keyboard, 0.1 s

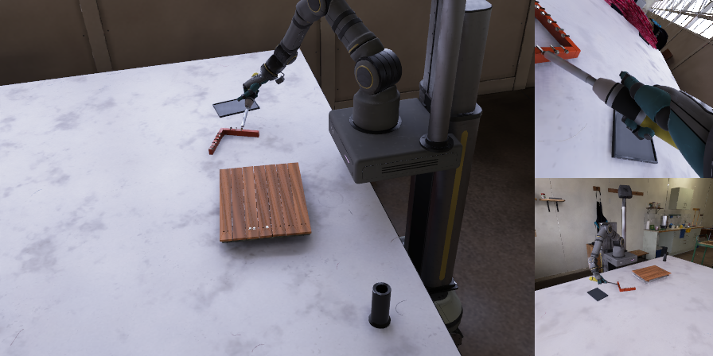R -118 1010 1807, -11 99 -7, -99 -10 9, 0, tips 57 80 65, 17 26 66, 4 23 53. Base. Camera 1802, -4 59 80, 100 6 0

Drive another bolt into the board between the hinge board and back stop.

> f1
